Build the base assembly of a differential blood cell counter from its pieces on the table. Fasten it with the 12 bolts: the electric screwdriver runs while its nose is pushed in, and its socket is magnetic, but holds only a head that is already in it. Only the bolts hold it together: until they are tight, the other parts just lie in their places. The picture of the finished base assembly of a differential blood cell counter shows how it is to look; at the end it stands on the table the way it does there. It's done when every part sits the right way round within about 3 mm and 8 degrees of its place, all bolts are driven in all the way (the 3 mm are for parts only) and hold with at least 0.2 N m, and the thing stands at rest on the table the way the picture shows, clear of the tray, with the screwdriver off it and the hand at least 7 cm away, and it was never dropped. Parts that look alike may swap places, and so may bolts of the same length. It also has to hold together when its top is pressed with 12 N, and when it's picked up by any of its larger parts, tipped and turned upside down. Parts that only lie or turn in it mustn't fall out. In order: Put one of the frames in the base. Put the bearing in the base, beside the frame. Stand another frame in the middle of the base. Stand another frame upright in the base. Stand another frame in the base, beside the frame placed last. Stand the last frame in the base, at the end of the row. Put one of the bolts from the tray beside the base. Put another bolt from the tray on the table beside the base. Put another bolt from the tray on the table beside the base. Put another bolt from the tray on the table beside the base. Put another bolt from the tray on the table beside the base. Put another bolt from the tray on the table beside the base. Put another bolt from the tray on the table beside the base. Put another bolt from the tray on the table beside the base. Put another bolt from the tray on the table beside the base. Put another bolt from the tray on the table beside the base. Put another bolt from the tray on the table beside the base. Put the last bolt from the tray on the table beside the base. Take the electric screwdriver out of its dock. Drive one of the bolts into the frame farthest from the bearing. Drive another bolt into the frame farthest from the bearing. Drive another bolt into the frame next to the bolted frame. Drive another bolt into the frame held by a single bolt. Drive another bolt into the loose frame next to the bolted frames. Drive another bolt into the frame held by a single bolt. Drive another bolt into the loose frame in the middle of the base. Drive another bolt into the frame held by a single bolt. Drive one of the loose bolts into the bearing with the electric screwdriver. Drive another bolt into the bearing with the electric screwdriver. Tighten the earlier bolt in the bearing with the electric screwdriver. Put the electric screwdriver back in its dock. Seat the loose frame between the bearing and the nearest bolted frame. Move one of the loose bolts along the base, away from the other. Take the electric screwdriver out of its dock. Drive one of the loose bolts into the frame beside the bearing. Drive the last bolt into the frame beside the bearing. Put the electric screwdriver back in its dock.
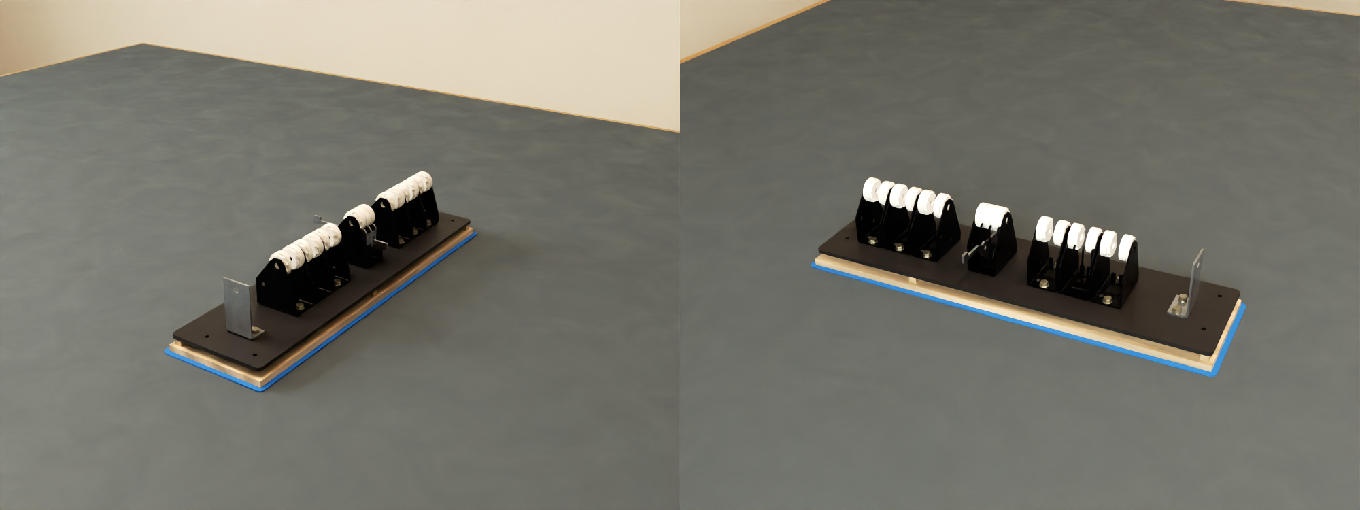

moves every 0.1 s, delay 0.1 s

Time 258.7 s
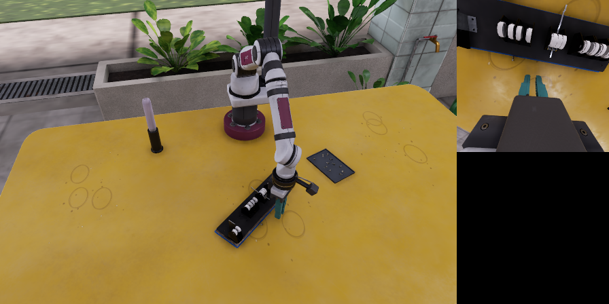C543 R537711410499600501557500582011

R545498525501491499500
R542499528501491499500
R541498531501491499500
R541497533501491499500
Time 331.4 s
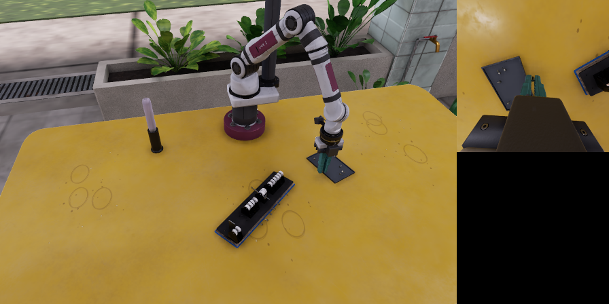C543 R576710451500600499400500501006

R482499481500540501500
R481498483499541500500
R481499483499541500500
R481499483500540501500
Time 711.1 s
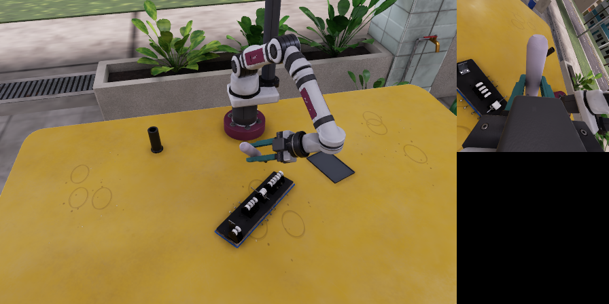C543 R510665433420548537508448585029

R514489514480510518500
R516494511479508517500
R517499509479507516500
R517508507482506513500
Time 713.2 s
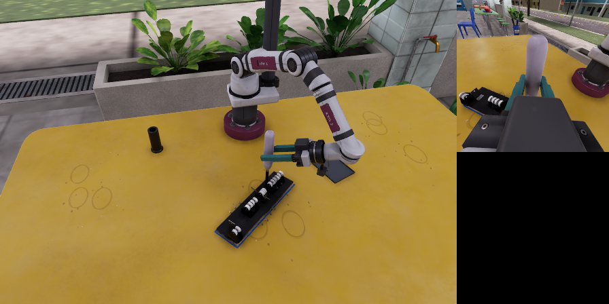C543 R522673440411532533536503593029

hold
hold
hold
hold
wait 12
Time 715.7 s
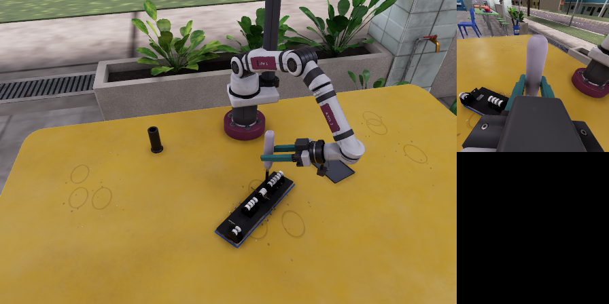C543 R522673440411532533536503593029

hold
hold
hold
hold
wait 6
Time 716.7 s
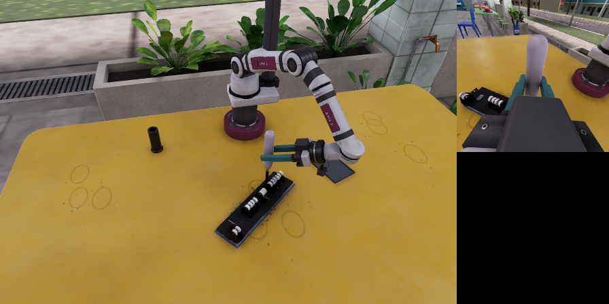C543 R522673440411532533536503593029

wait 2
R500500500
R501501500
R501502500
hold
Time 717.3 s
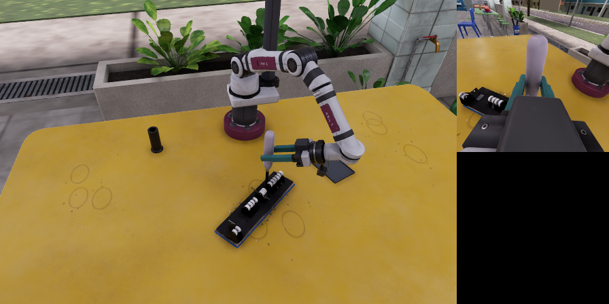C543 R522674440411532533536503593029

R500501500
R500501500
R499501500
R499501500
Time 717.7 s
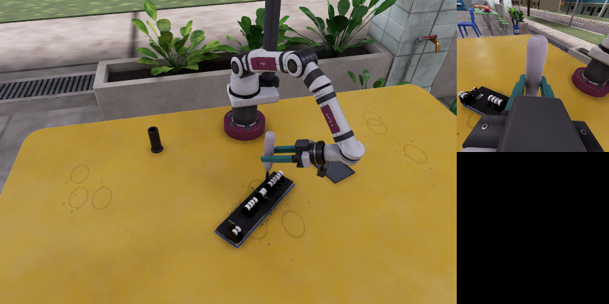C543 R522674440411532533536503593029

R500501499
R500501499
R500501500
R500501500
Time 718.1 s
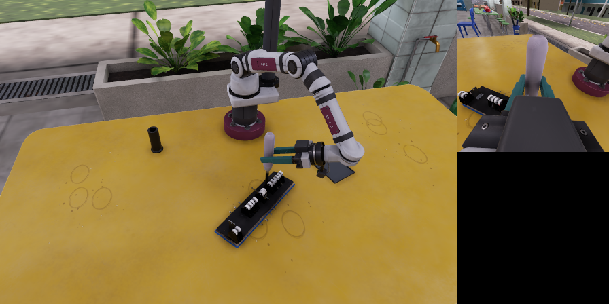C543 R522675440411532533536503593029

R500501500
hold
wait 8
R500500500
R500501500
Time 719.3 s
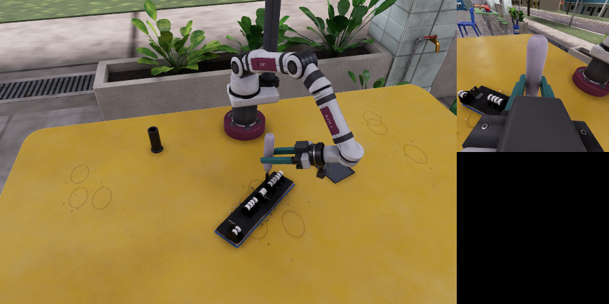C543 R522676440411532533536503593029

R500502499
R500502499
R500503500
R500504500
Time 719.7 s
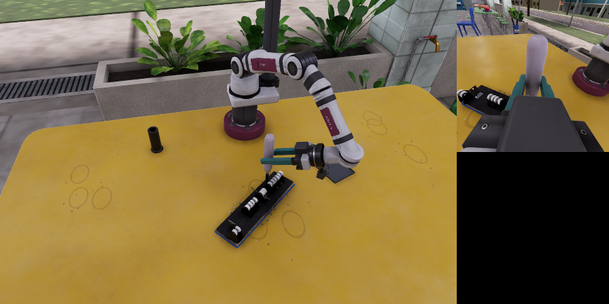C543 R522676440411532533536502593029

hold
R500502500
hold
R500502500
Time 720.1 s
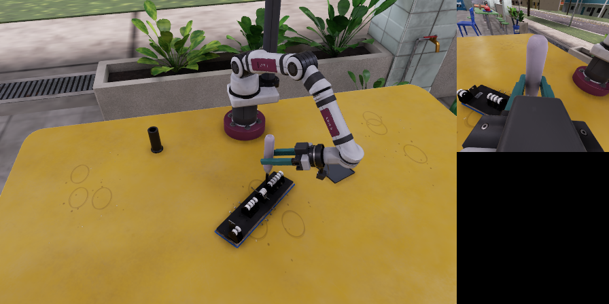C543 R522677440411532533536503593029

hold
hold
R500502500
hold
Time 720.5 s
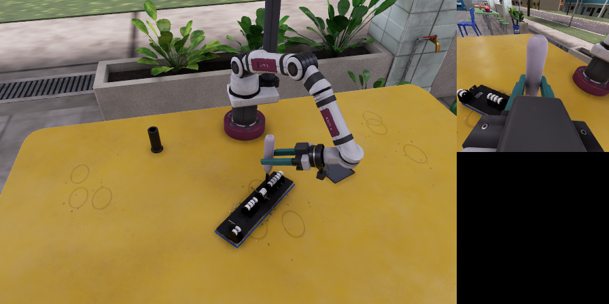C543 R522677440411531533536503593029

hold
hold
R500502501
hold
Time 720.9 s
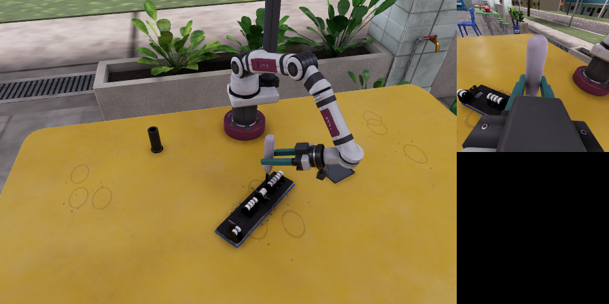C543 R522677440411531533536503593029

hold
hold
R499502500
R500502499
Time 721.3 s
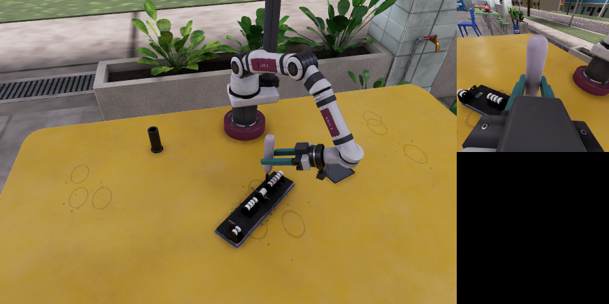C543 R522677440411532533536503593029

hold
R500502500
hold
R500502500
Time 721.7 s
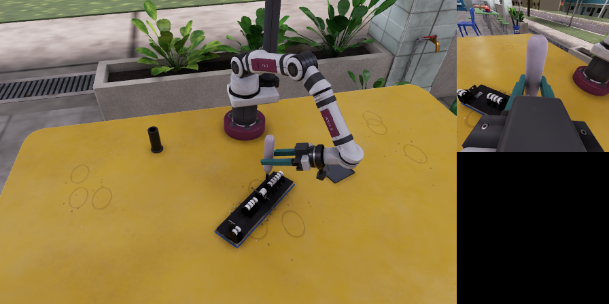C543 R522677440411531533536503593029

hold
R499502500
hold
hold
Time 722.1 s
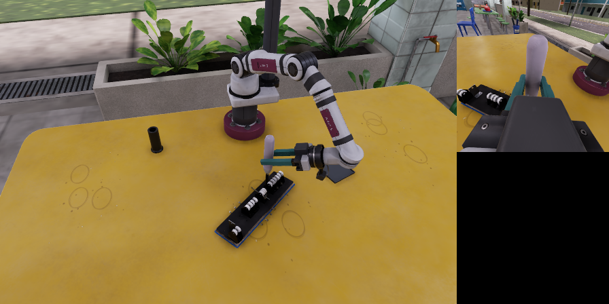C543 R522677440411532533536503593029

hold
R500502500
hold
hold
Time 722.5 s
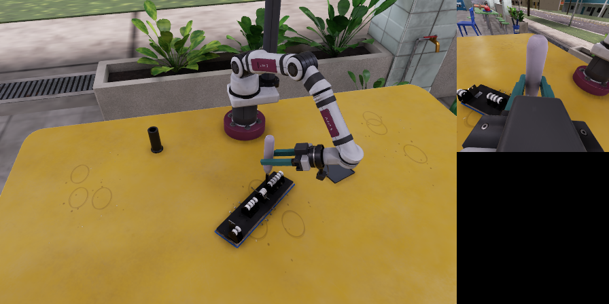C543 R522677440411532533536503593029

hold
R500502501
hold
hold
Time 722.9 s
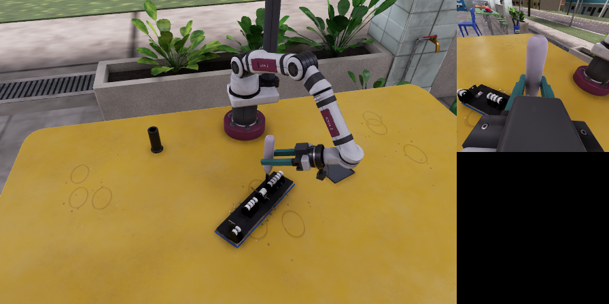C543 R522677440411531533535503593029

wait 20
R499497500
R499487500
R499475501
R500464502
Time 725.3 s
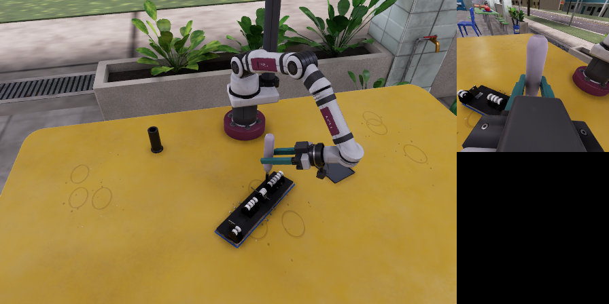C543 R522674440411532533536503593029

R498462500503500499500
R493467498508498496500
R487476494514496491500
R484487492519495488500
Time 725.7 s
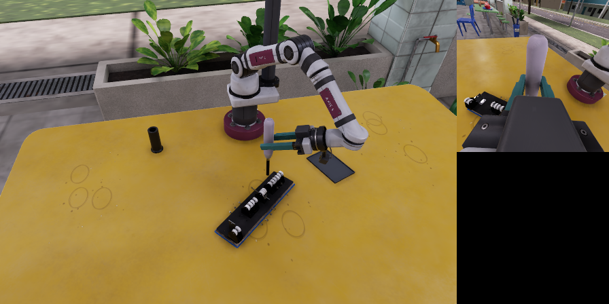C543 R521660440412534533534496594029

R482497490522493485500
R483504488521491484500
R485509485519490483500
R487514481518488482500
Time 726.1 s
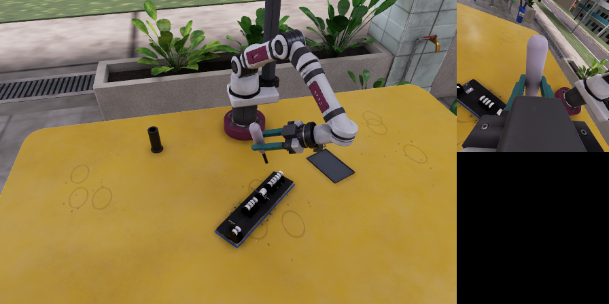C543 R513658435417542537520461590029

R491518478517487481500
R496520477516486481500
R501522477515485482500
R505523476514483481500
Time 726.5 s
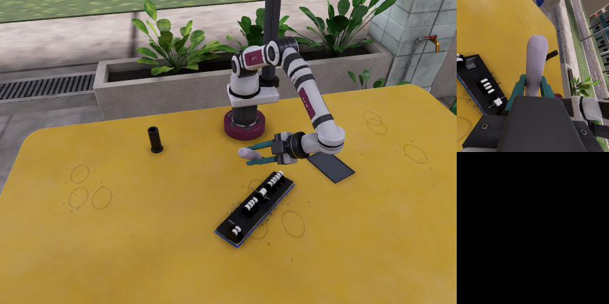C543 R509667425425557535485435574029

R508523475513482481500
R512523475512482482500
R516523476511481482500
R519523479510480482500
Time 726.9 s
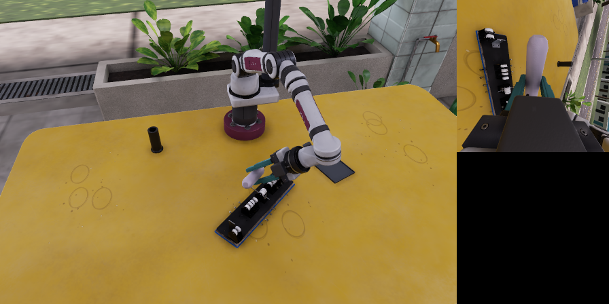C543 R513676416433568530453430555029

R522521480509479482500
R525519480509479482500
R527516482508478483500
R530513485507477484500
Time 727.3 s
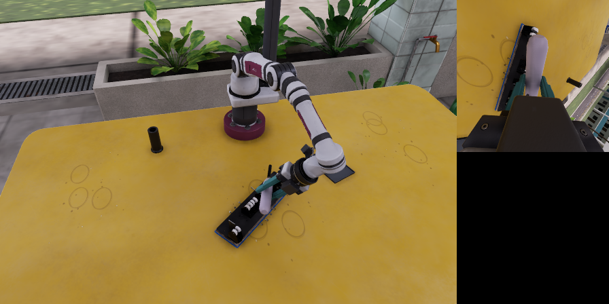C543 R522686407445581523423441525029

R533510487505477484500
R535509488504476484500
R536508490503476485500
R537506492502475486500
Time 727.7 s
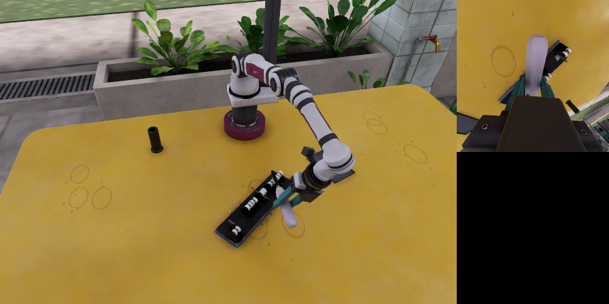C543 R538692400461591512408463485029

R536505492500475486500
R535504489498475486500
R534504487495475487500
R533506487493475488500
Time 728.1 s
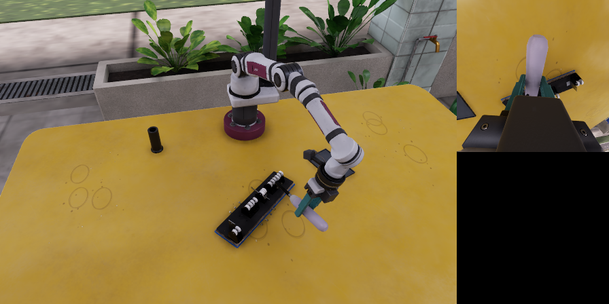C543 R553694396477597500415480451029

R525512490493479491500
R514520496495485494500
R505523501497492496500
R500520504
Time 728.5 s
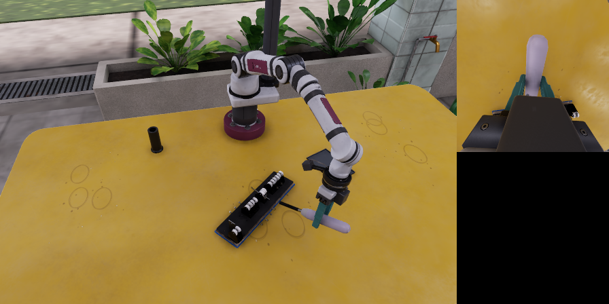C543 R561700392490599487429484431029

R499513504
R500505503
hold
hold
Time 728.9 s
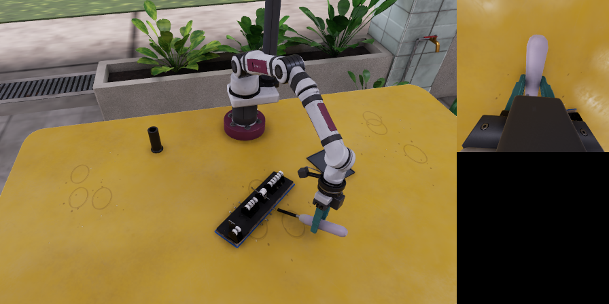C543 R561707394492599486430484430029

hold
R500499500
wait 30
R499500500
R497502501
R495504502
R495503501
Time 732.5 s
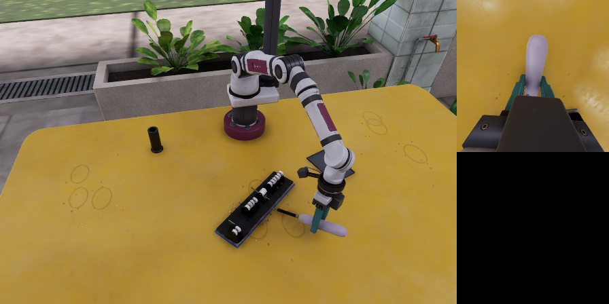C543 R561707394492599486430484430029

R496501501
hold
R499500501
R499500501
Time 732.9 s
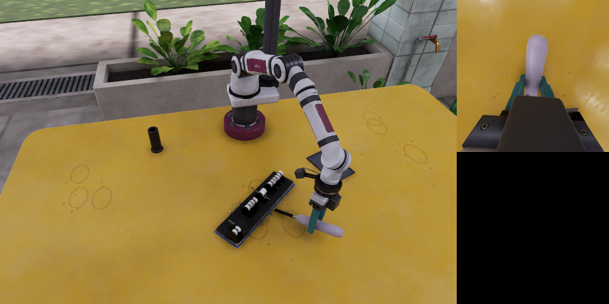C543 R559708394491599486430484430029

R499500501
R499500501
R499500502
hold
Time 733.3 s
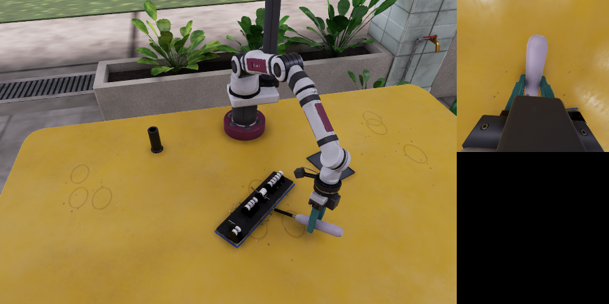C543 R559708395492599486430484430029

R498500502
hold
R498501502
R499500501
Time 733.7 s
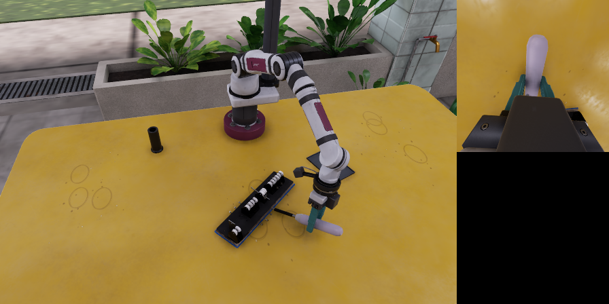C543 R559708395492599486430484430029

R501499500
R503498498
R505497495
R507496493
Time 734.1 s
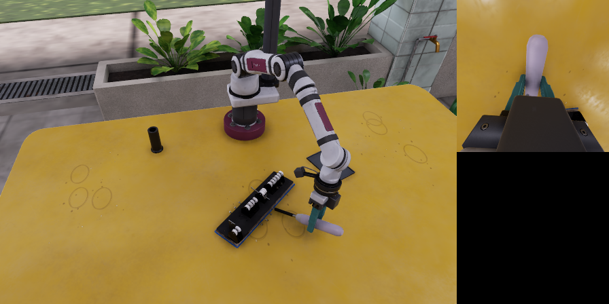C543 R559708394492599486430484430029

R507497494
R504498497
hold
hold
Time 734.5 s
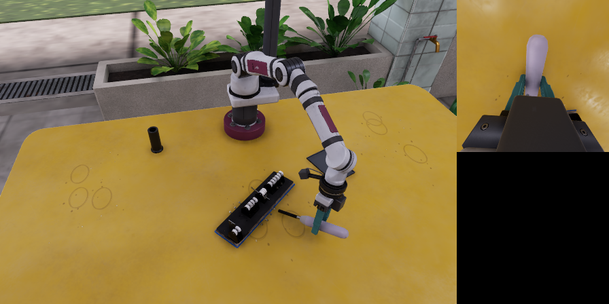C543 R562707392492599486430484430029

hold
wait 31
R500499501500499500500
R502499504501496500500
R505499508501493499500
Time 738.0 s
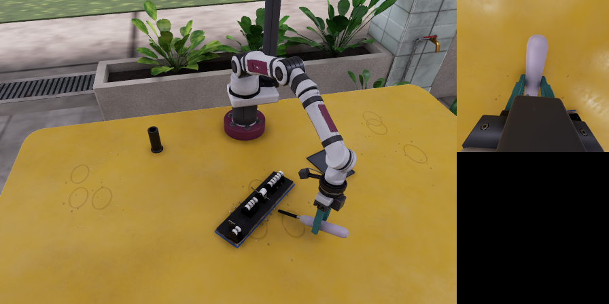C543 R562707393492599486431484429029

R505499510501492498500
R503498509502493498500
R502498506
hold
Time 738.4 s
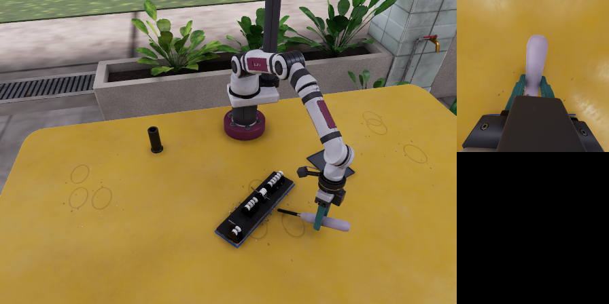C543 R563706397496599487439487422029

hold
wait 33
R498502501
R496504502
R496503502
